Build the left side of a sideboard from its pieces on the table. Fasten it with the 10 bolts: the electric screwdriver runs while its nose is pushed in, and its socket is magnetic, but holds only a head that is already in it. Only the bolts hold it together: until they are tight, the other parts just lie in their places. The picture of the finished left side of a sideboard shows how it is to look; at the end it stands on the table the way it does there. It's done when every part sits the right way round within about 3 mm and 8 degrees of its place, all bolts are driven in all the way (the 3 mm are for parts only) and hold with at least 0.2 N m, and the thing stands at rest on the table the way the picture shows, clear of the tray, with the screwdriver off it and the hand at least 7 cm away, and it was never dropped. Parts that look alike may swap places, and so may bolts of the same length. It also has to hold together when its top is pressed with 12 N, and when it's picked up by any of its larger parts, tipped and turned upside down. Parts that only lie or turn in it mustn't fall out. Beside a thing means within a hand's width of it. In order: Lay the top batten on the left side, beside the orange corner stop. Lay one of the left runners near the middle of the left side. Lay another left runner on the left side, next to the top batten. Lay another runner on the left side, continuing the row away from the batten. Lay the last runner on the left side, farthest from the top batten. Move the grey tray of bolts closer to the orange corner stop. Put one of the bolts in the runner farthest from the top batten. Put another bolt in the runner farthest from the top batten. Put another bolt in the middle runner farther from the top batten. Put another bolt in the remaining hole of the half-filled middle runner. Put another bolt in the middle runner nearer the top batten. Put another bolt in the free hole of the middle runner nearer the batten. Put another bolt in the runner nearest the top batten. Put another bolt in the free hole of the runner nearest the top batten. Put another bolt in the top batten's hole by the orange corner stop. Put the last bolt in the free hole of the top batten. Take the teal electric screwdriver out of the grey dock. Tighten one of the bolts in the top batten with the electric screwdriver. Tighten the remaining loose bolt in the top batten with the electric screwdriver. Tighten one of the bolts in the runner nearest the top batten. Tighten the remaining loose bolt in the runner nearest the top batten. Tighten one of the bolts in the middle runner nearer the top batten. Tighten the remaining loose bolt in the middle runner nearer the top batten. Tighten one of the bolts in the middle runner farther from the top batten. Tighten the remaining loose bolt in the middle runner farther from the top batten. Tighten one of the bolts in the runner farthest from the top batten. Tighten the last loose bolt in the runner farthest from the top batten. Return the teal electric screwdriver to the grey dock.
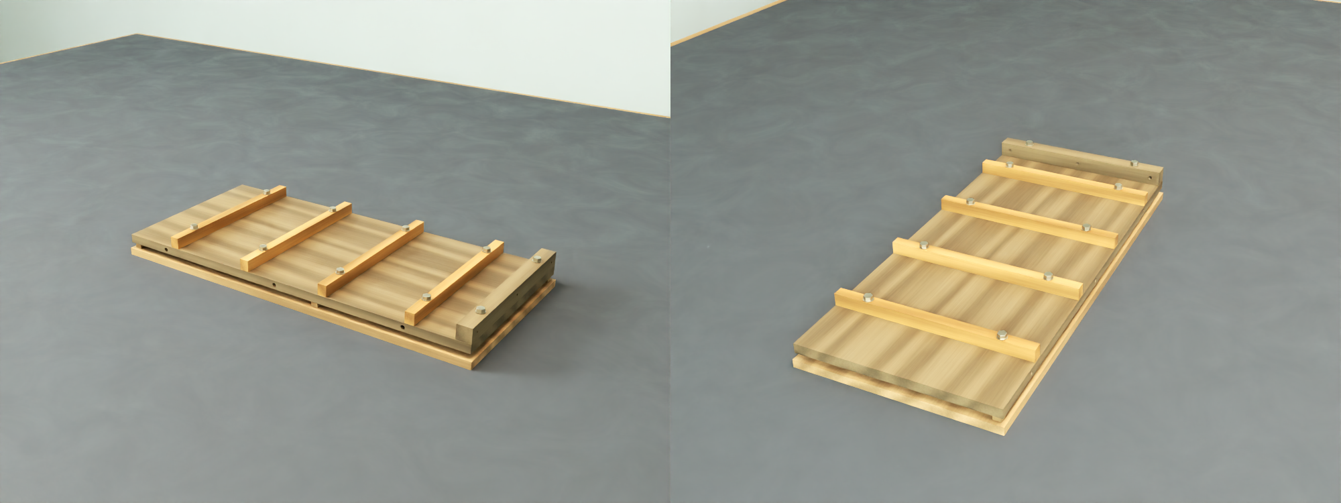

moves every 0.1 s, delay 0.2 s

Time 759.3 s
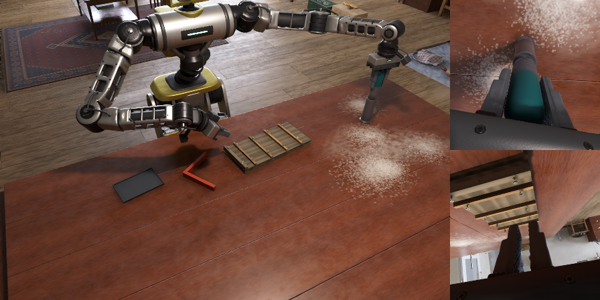C540 R499694503562566542446497584011e393663485 L644678557500600500404500472034e590634603

L499472500
L499472500
L500473500
L500473501
L500473501
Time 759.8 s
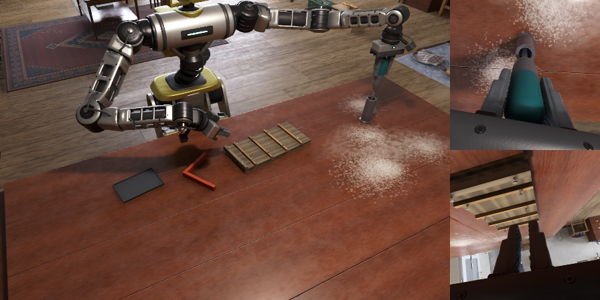C540 R499694503562566542447497584011e393663485 L644664557500600500404500472034e591631600

L500476500
L500481500e501490494
L500487500
L500491500500500500500e501491500
hold
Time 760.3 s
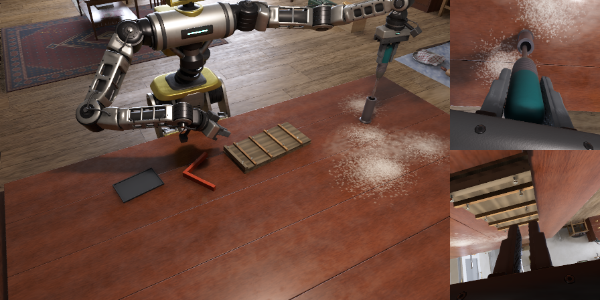C540 R499694503562566542447497584011e393662486 L644652557500600500404500472034e591627596

L500497500
hold
hold
hold
hold
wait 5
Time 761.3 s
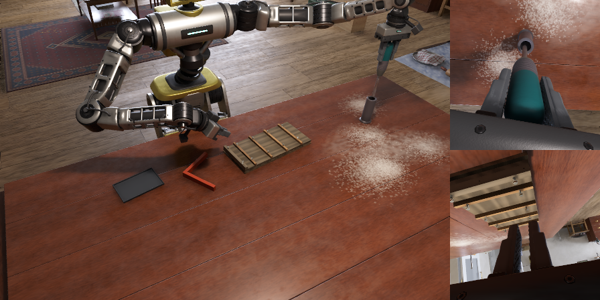C540 R499694503562566542447497584011e393663486 L645652557500600500404500472034e591625596

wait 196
L498499500
L494499497
L488499493
L478500486
L468503481
L461508479e498503513
R500499500498499499500e500501499 L459512478
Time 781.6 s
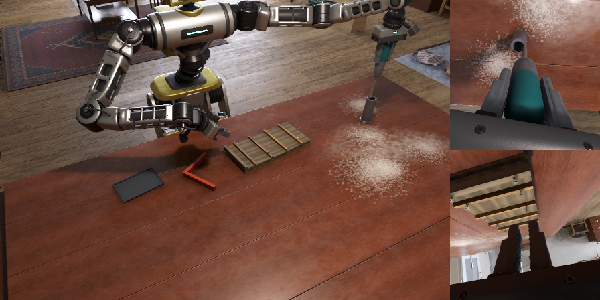C540 R499694503562566542446497584011e393663486 L637652552501600500404501472034e591627600

R500500500495496497500 L460518478e499503508
R501501498491492495500 L463522477
R502501497485486491500 L466518474
R503502497480481488500 L469514469
R504502496476478486500 L472508462
